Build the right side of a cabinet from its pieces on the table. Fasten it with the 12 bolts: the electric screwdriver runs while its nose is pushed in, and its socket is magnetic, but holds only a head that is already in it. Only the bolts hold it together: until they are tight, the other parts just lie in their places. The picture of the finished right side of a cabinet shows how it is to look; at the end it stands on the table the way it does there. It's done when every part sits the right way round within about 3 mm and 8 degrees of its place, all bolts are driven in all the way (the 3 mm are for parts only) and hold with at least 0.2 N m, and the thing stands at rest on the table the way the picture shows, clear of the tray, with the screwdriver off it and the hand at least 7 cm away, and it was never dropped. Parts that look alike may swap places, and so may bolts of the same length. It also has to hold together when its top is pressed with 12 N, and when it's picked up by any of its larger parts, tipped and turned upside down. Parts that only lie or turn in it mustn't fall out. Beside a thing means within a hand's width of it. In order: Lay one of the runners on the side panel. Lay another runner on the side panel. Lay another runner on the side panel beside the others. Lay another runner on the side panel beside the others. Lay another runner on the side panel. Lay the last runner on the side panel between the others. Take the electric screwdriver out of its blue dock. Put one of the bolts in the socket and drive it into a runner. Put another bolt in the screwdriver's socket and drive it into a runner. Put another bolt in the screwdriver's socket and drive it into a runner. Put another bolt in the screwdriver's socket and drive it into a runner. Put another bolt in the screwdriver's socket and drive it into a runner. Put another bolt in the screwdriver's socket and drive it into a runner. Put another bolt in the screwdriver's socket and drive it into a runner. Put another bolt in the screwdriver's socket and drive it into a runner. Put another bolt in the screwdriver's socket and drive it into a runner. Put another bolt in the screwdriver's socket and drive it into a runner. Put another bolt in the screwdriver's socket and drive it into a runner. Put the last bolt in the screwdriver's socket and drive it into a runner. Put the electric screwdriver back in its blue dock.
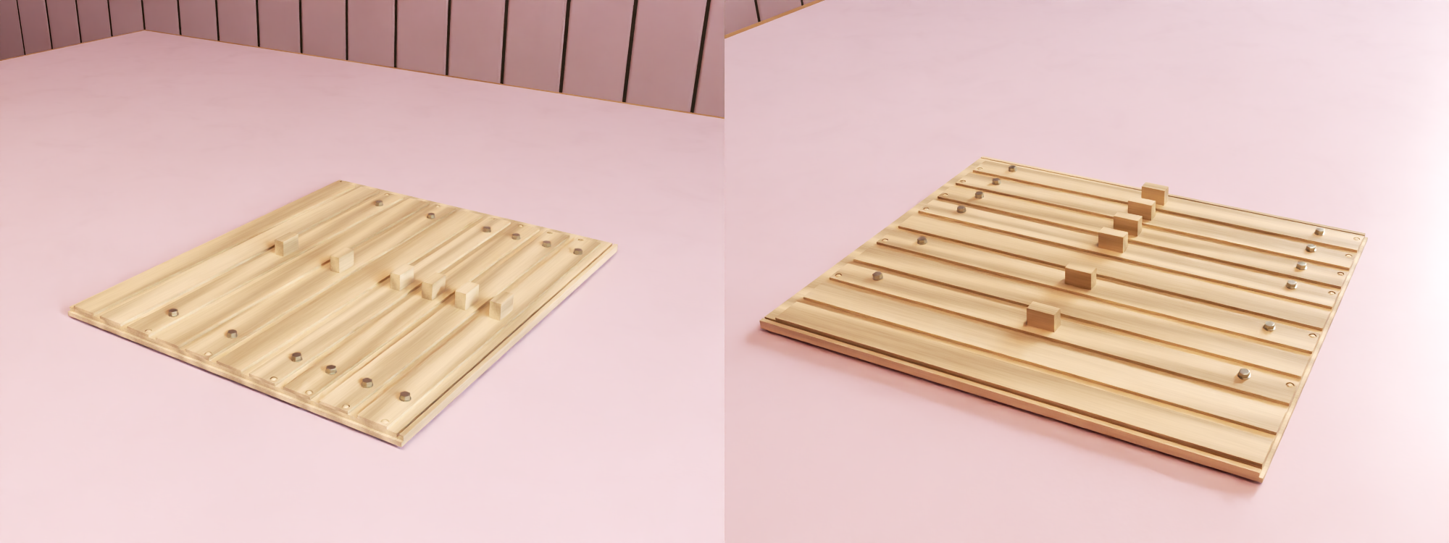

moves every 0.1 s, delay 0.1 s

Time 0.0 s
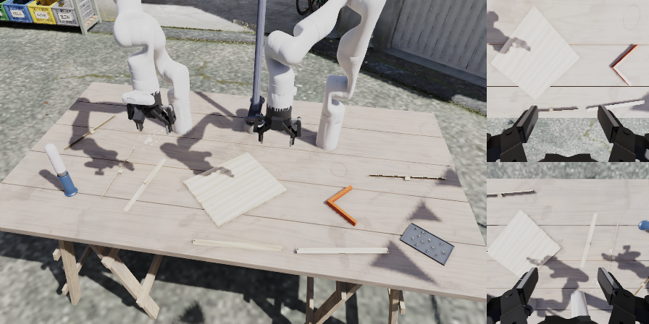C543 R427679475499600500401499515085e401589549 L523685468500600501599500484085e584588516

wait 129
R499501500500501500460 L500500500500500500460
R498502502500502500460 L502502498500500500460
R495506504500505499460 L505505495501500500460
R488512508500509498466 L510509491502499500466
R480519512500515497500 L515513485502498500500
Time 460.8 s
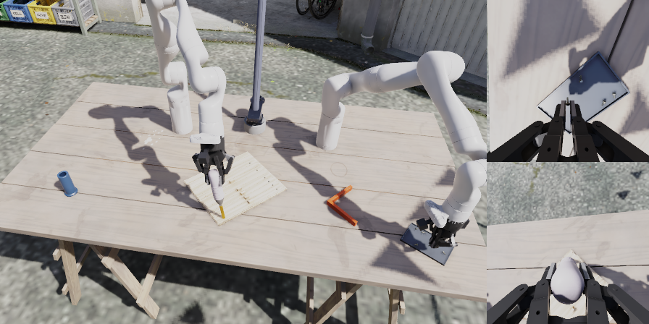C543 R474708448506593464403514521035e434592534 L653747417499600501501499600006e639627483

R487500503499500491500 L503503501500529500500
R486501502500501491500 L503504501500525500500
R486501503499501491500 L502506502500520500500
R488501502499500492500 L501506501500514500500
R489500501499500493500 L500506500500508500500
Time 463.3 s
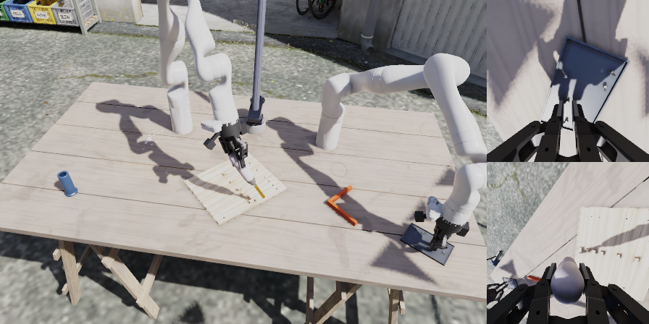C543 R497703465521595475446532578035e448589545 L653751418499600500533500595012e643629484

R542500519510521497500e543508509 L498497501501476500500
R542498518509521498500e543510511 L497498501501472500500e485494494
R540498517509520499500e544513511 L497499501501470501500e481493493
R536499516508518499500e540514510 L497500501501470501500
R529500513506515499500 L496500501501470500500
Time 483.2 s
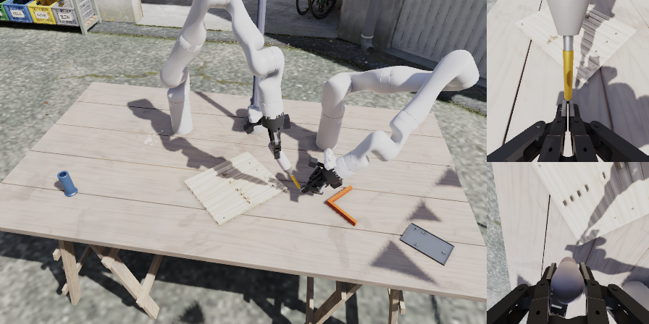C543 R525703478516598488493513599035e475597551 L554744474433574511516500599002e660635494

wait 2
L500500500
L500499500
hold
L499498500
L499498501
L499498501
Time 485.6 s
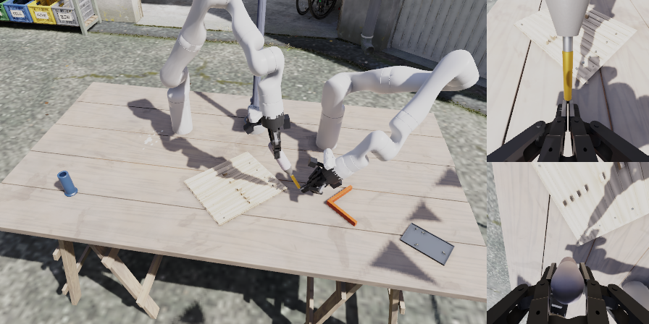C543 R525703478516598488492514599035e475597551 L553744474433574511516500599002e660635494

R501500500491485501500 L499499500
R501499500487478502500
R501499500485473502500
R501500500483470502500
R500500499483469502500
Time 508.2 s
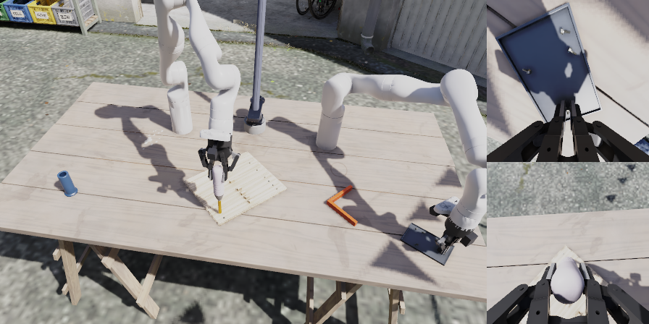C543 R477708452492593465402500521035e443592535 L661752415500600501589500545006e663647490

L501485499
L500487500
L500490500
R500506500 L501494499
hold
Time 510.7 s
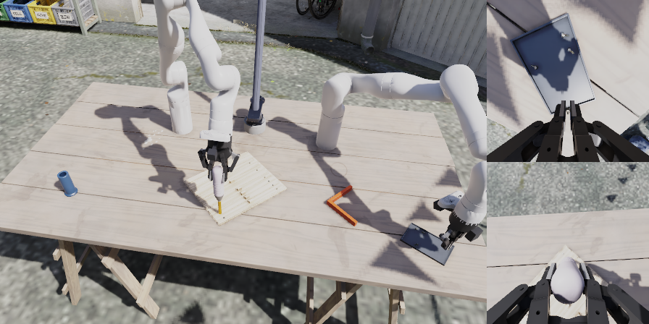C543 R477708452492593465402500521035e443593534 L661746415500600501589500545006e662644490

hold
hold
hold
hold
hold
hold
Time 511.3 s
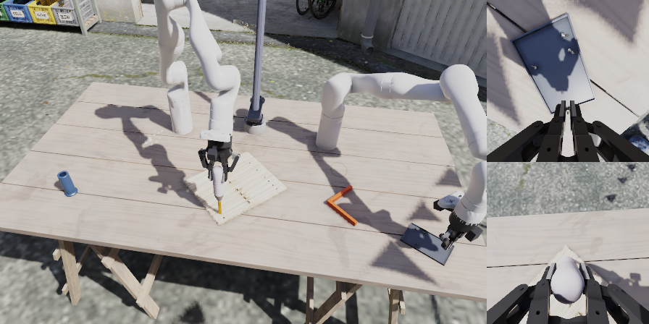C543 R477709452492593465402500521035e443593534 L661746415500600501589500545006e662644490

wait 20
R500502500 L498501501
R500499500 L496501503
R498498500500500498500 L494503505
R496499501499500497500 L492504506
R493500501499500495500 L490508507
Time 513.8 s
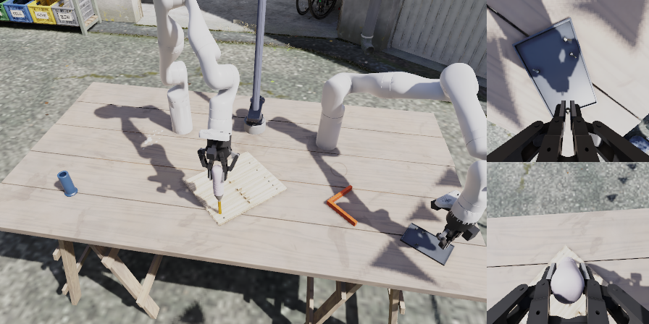C543 R476708453494593465402502521035e441592536 L659747417500600501589500545006e662643491

R491500501499500494500 L491508507
R488499501499500492500 L495509505
R487499503498500491500 L497508502
R486500502499500491500 L499507501
R486501501499500491500 L500506501
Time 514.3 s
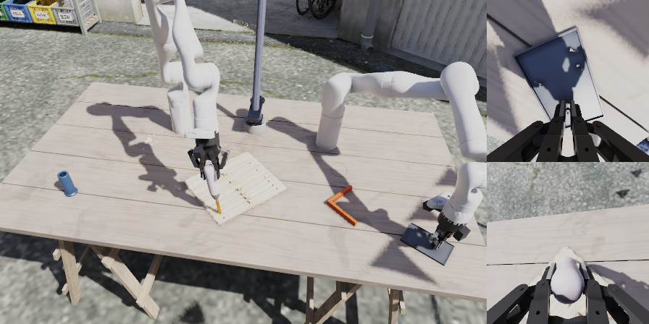C543 R470708453508593463403516521035e431589539 L656752419500600501589500545006e663643492

R486501502499500491500 L500504500
R486501502499501491500 L500503500
R488501502499501492500
R488501502499500493500 L501501500500500500506
R490501501499500494500 L500500499
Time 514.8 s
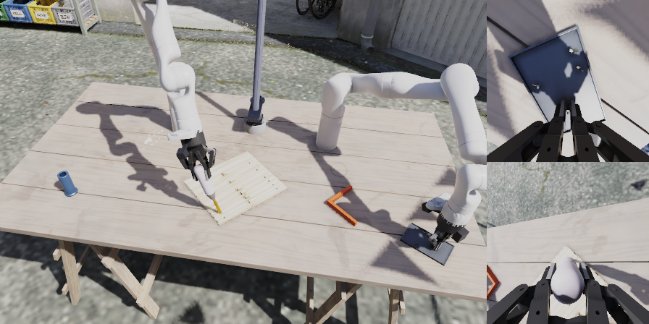C543 R463709455522589461407531520035e418589541 L656753419500600501589500545007e663644491

R491501501499501495500
R493499501500500496500
R495497501500500497500
R497496501 L500499500
R499494500499500498500 L500498500
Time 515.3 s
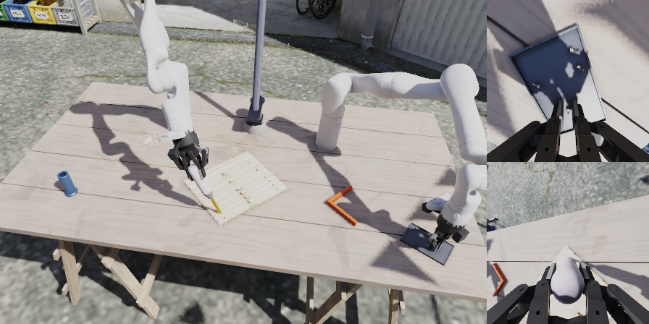C543 R460709455527588460409537520035e411589542 L656753419500600501589500545012e663644491

R499493500 L501496498
R499495500 L502494496499500500500
R504493501501501499500 L505493491497500499500
R507490502502503499500 L507493487496500498497
R516488505504507498500 L508494484496500498500
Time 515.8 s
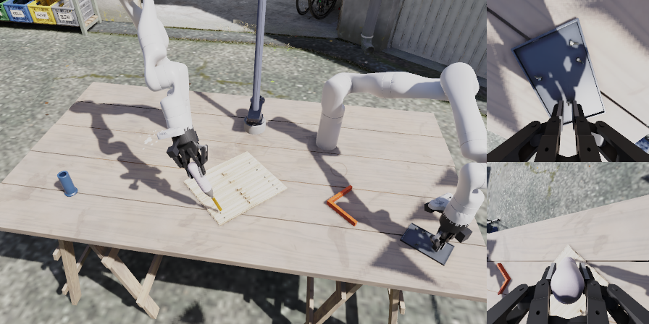C543 R461706456528587460411539522035e411588544 L658750415501600498589500546012e662643491

R524489508507511497500e526494507 L507497484496500498500e500505497
R531492511508514496500 L506499489497500498500
R533494512508516496500e536496506 L503500495
R534497514509517496500e537497505 L502499497
R536497513509517495500e536499504
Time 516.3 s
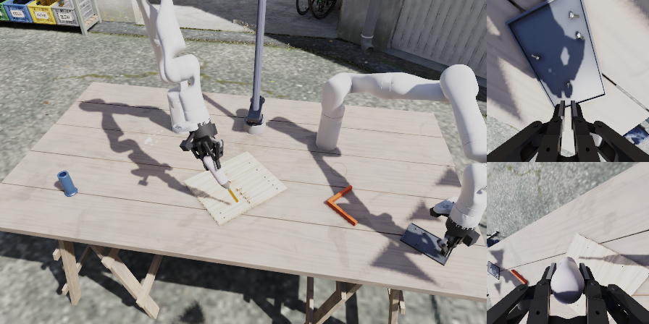C543 R476703461524591467423539550035e427586547 L660749410503600494589500545009e662644490

R538498513509517496500e535501502
R538500514509517496500e535503501
R539500514509517497500e536504502 L500500499
R538500513509518497500e537505502
R541500513509519497500e539507503
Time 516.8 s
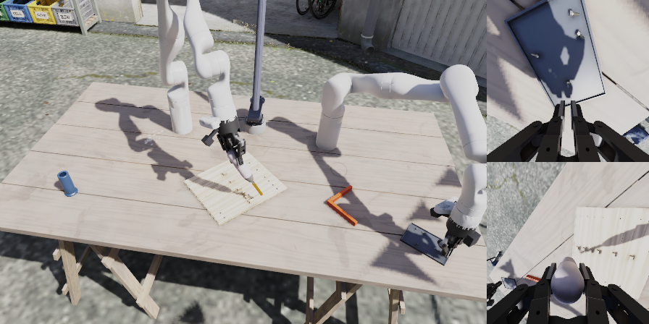C543 R496703468521595475446532578035e446588548 L661749410503600494589500545009e662645490

R542500514509520497500e542509505
R544499515509521497500e544511507
R545498516510521498500e548514509
R543498515509520499500e545516508
R536498512507516499500
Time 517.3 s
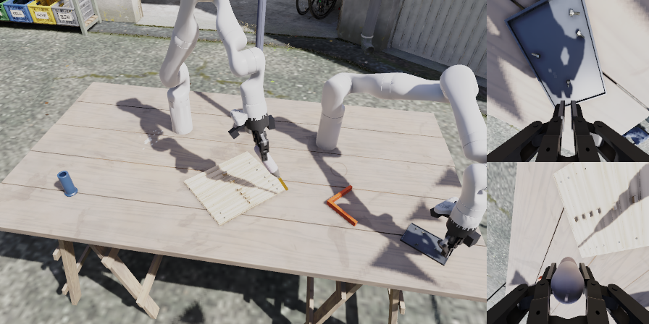C543 R518703476517597485481518596035e470594551 L660749410503600494589500545009e662645490

R525500508505512499500
R514500504503507499500
R507500502501503499500
R502499501500501499500
hold
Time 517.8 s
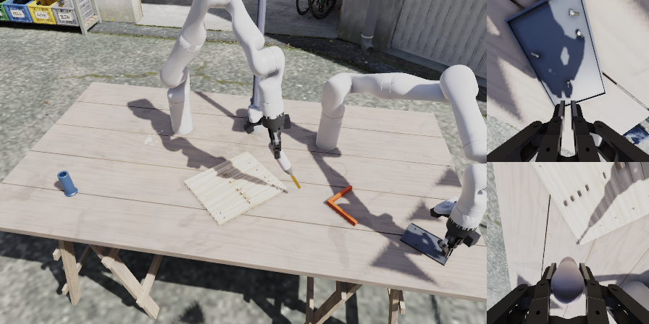C543 R526703478515598488493513599035e475597551 L661749410503600494589500545009e662645490

R500498500
hold
hold
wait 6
L499500502500501500500
L498501503500502500500
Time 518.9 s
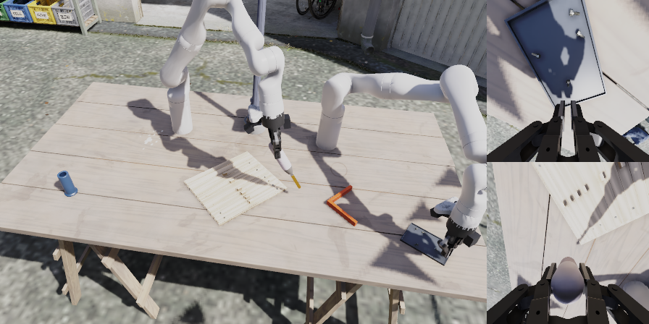C543 R526703478516598488493514599035e475597551 L660749410503600494589500545009e662645490

L497502506499503500500
L496503510500504500500
L496505510500504500500
L496506507500503500500
L498506504
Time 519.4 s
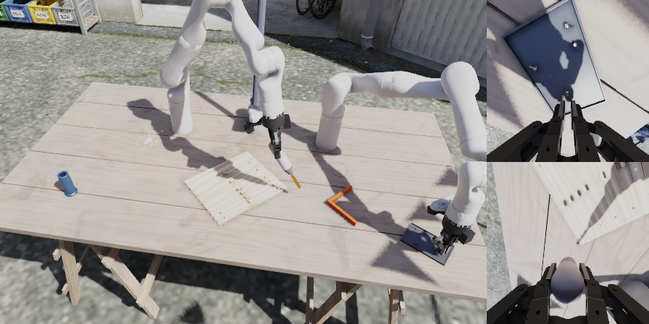C543 R526703478516598488493514599035e475597551 L659751414503600493592500540009e664643493

L500505501
L500504500
L500503500
hold
hold
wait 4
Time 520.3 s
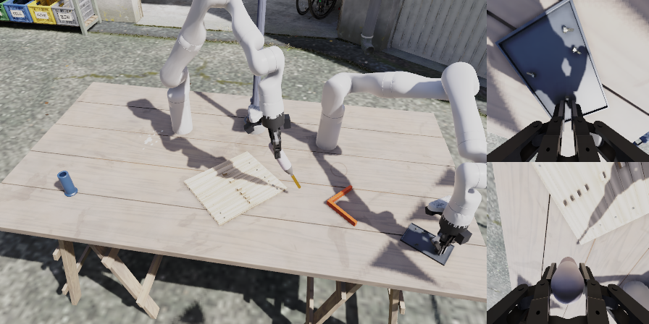C543 R526703478516598488493514599035e475597551 L658753414503600493592500539009e664644493

hold
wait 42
L500502500500500500495
hold
L500502500500500500494
L500499500
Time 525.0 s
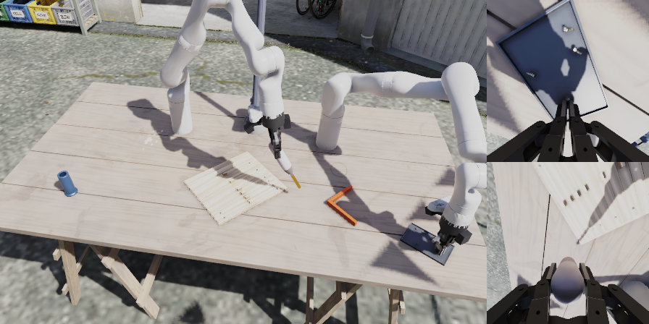C543 R526703478516598488493514599035e475597551 L658753414503600493592500539002e664644493

hold
hold
L500501500
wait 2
L500500500
L500497500
L500492500
L500487500
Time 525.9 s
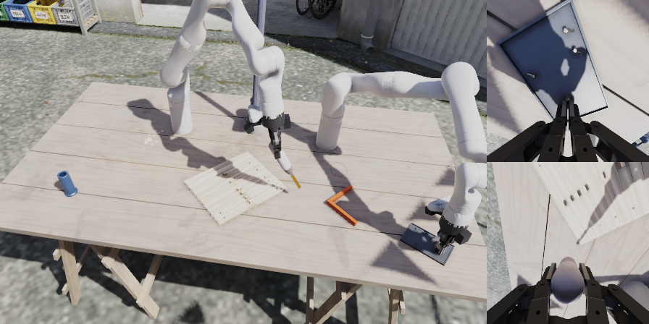C543 R526703478516598488493514599035e475597551 L658752415503600493592500539002e664643493

L500485500
L500486500
L500489500
L500493500
hold
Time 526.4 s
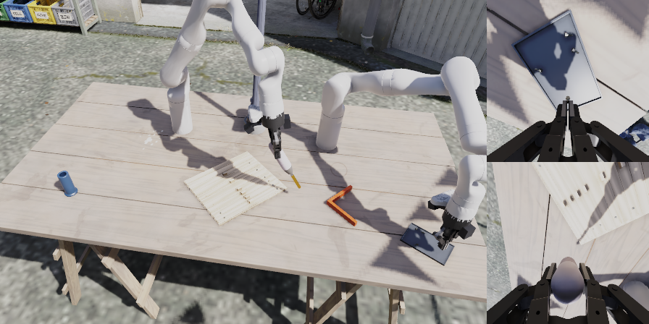C543 R526703478516598488493514599035e475597551 L658746415503600493592500539002e663640494

hold
hold
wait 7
L498500501
L496500502500499501500
L490499505500497502500
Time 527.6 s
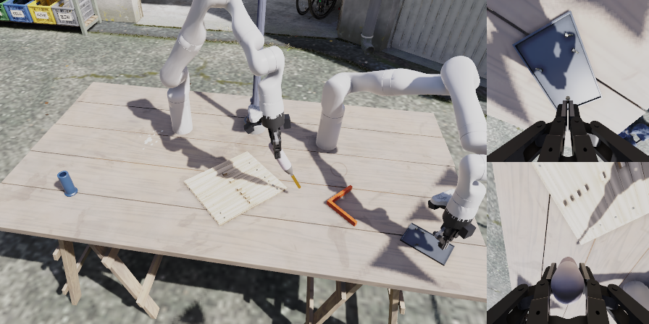C543 R526703478516598488493514599035e475597551 L657746415503600494592500539002e663639495

L483498509501495504500
L472497516502493507500
L464496523503490509500
L458495526503488510500e504490514
L454494526504488511500
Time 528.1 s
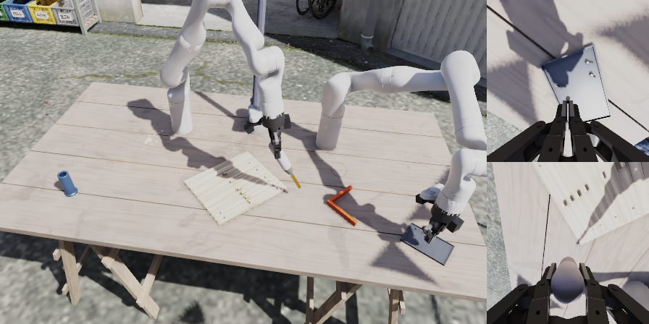C543 R526703478516598488493513599035e475597551 L644744423493600496585508551002e663635499

L453495528505487512500
L452494528505487512500
L451495529506487511500
L451495528506488511500
L451496527506488511500
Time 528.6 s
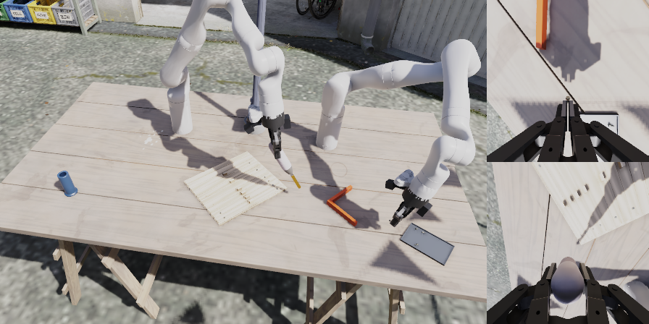C543 R526703478516598488493513599035e475597551 L619741437475597501568517571002e663629504

L452498526507487511500
L452498526508487511500
L452499527508488511500
L451499528508488511500
L452499528508488511500
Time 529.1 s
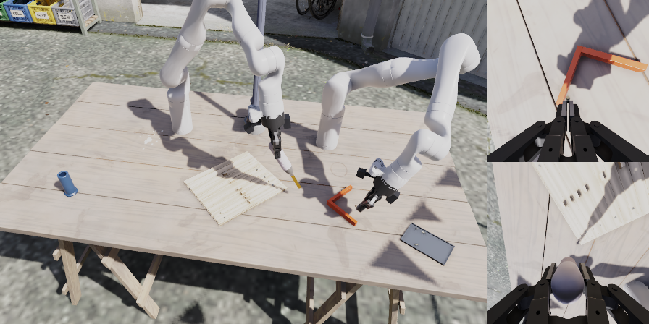C543 R526703478516598488493514599035e475597551 L594740451457590505547517587002e662627506

L453499529509489511500
L454500528510489510500
L455504526510490510500
L456510524509491509500
L462514522508492508500
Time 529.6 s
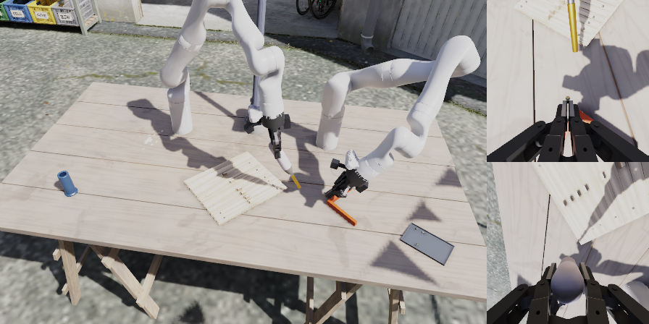C543 R526703478516598488493514599035e475597551 L570741466441580510526507596002e662631501

L468515519506493506500
L477513513504495504500
L484509508503497503500
L491504503
L495501501
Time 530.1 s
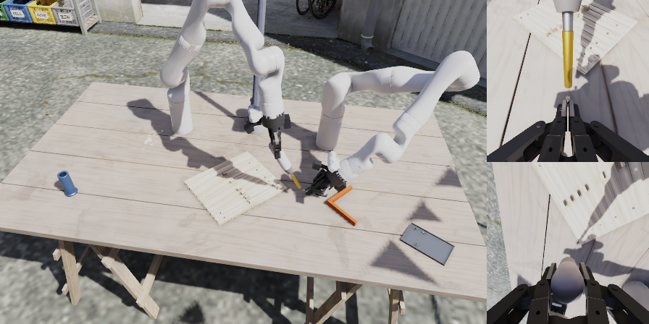C543 R526703478516598488493514599035e475597551 L557747473434574511516500599002e662637495

hold
L500499500
hold
hold
hold
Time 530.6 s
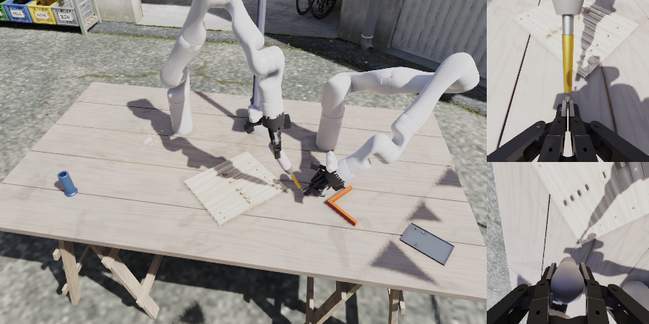C543 R526703478516598488493514599035e475597551 L556747473433574511516500599002e661637495

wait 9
L499500500
L497499500
L495498501
L495497501
L496496501
L499496501
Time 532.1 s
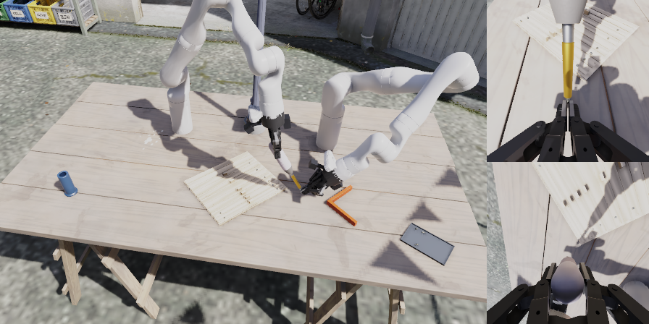C543 R526703478516598488493514599035e475597551 L554746474433574511516500599002e660636494

L500496500
L501496499
L501497499
L501497499
L500498500
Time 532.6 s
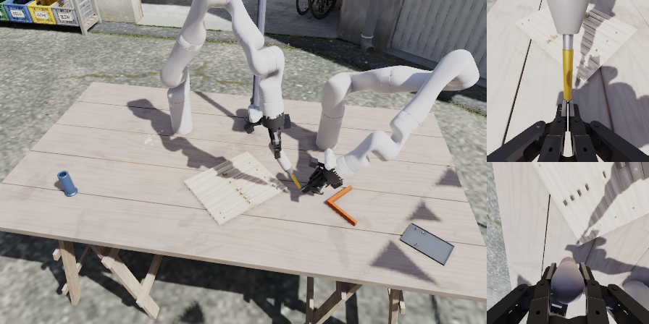C543 R526703478516598488493514599035e475597551 L554744474433574511516500599002e660635495

L499498500
L498498501
hold
hold
hold
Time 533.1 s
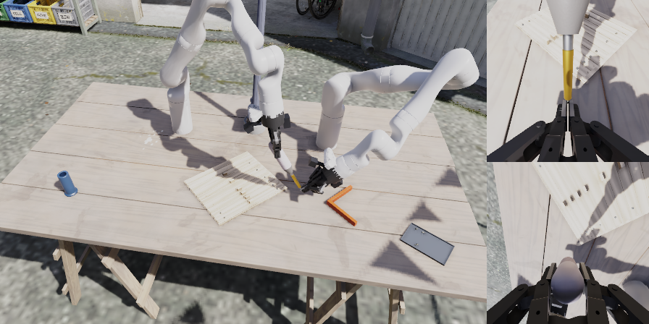C543 R525703478516598488493513599035e475597551 L554744474434574511516500599002e659634495

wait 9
R501501500499498500500
R501501500497494501500
R500501500493488501500 L499500500
R500501500488480502500
R500499499485474502500 L500499500
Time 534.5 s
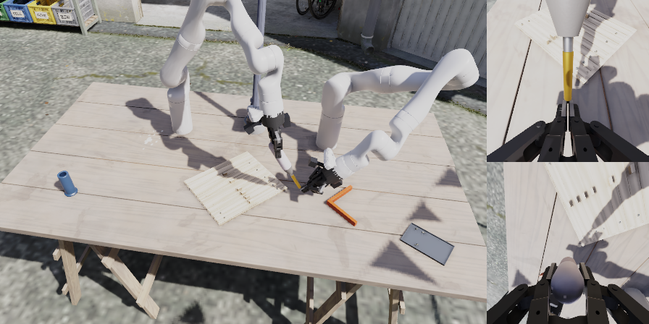C543 R525703478517597481476523594035e472595554 L553744474434574511517500599002e660635495

R501498500483471503500
R500499500483470503500
R500499500483469503500
R499499499483469503500e472490497
R499499500482470503500e468491490
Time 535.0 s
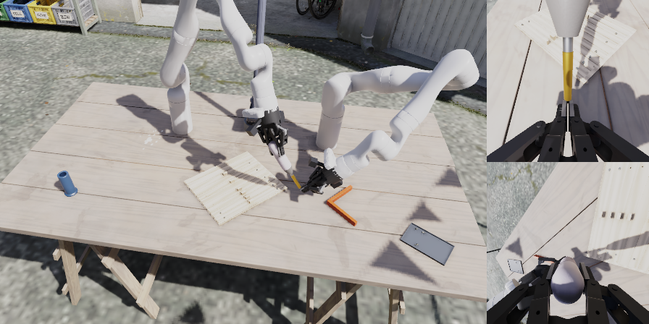C543 R526703477528589463431545556035e461589558 L554744474433574511516500599002e660635495

R500499500482470503500
R500499499483470503500e469496482
R501498499488478502500
R501498500495493501500
R501499500501502500500
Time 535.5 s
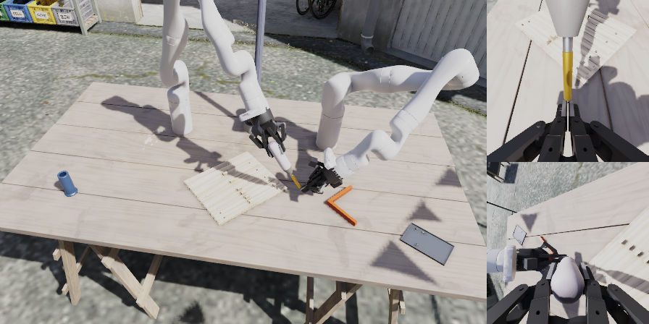C543 R526703478541580457415551513035e449587552 L554744474434574511516500599002e660634495

hold
hold
hold
hold
hold
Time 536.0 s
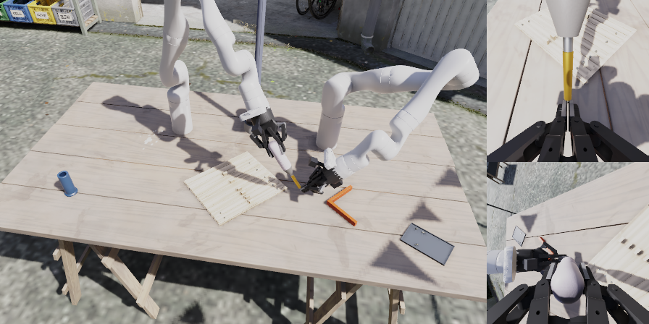C543 R526702478540581457415550515035e449587552 L554744474433574511516500599002e660634495

hold
hold
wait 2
R501499500500501500500
R500499500501502500500 L500500500
R500499500503506499500
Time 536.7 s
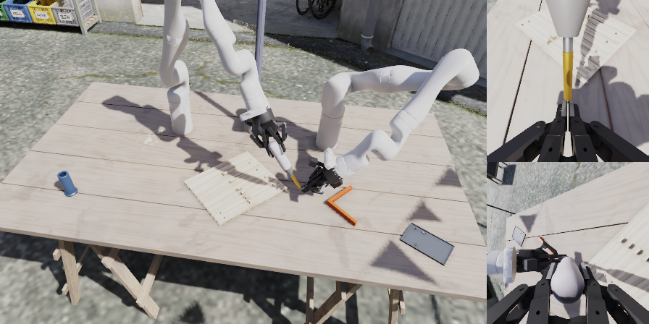C543 R526702478539581457415550517035e450587552 L554744474434574511517500599002e660635495

R499500500507512498500 L501501500
R500499500509517498500
R500498500510518498500
R500498500509515498500
R500498500505508498500
